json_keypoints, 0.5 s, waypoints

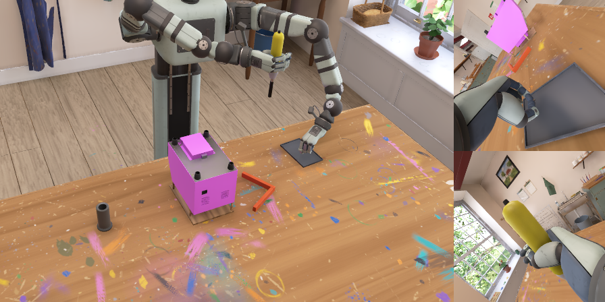R 555 152 481, 2 100 3, 100 -2 0, 0, tips 12 48 97, 17 37 103, 4 32 100, -10 37 101. L 510 316 23, 4 -10 -99, -43 89 -11, 0, tips 15 -34 90, 16 -45 91, 6 -38 53, -8 -36 47. Base. Camera 1753 -579 1218, -71 32 -63, 37 93 7
{"right": {"points": [552.9, 32.6, 477.7, 544.8, 152.7, 481.4, 564.8, 152.3, 481.4], "thumb": [11.5, 47.6, 96.6], "index": [17.4, 37.5, 103.0], "middle": [4.2, 32.1, 100.1], "ring": [-9.9, 37.3, 100.8]}, "left": {"points": [505.3, 328.7, 141.9, 506.0, 325.3, 21.6, 514.7, 307.4, 23.8], "thumb": [14.7, -34.2, 89.7], "index": [16.0, -44.9, 91.1], "middle": [5.7, -38.1, 52.8], "ring": [-8.5, -36.4, 47.2]}, "base": [0.0, 0.0, 0.000]}

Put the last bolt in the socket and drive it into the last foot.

{"right": {"points": [552.5, 32.5, 478.9, 544.1, 152.6, 482.0, 564.5, 152.3, 482.1], "thumb": [17.7, 61.6, 88.6], "index": [15.6, 22.2, 94.6], "middle": [4.6, 31.6, 99.6], "ring": [-9.5, 35.6, 99.7]}, "left": {"points": [496.9, 332.1, 139.9, 497.2, 328.1, 19.5, 498.5, 308.2, 21.9], "thumb": [15.0, -38.9, 87.4], "index": [16.3, -39.9, 87.9], "middle": [5.7, -38.1, 52.7], "ring": [-8.4, -36.4, 47.1]}, "base": [0.0, 0.1, 0.000]}
